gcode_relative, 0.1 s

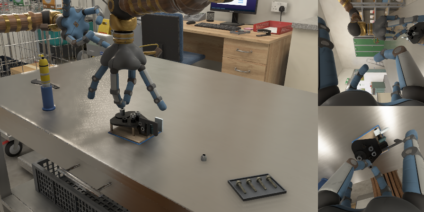R 527 -66 113, -2 1 -100, -95 -31 1, 11, tips 0 -15 179, 127 0 173, -1 16 179, -115 0 177. L 611 143 300, 0 -100 0, -71 0 -71, 29, tips 0 24 163, 143 0 160, 0 -24 163, -140 0 163. Base. Camera -150 -767 488, 71 59 -37, 64 -77 1

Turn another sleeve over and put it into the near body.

T1 G91 G1 X0.0 Y0.2 Z-8.4 A0.0 B0.0 C0.0 S0.0
T2 G91 G1 X0.0 Y0.0 Z0.0 A0.0 B0.0 C0.0 S29.2
